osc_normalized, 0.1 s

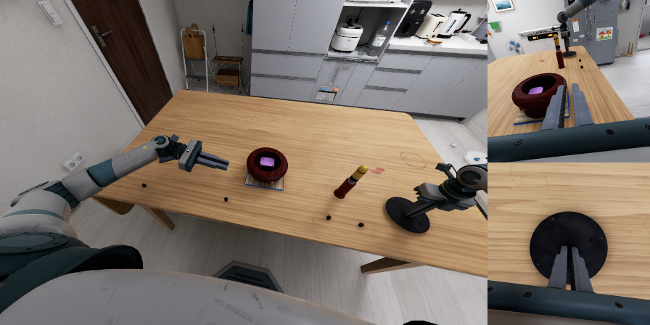R 513 -591 790, 0 0 -100, -12 -99 0, 7. L 508 169 913, 0 -98 -22, -100 0 0, 14. Base. Camera 129 14 1429, 61 13 -78, 20 -98 0

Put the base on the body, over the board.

[0.065, 0.081, 0.038, 0.000, 0.001, 0.071, 1.00, -0.025, 0.122, -0.032, 0.108, -0.001, 0.001, 0.72, 0.000, 0.000, 0.000]
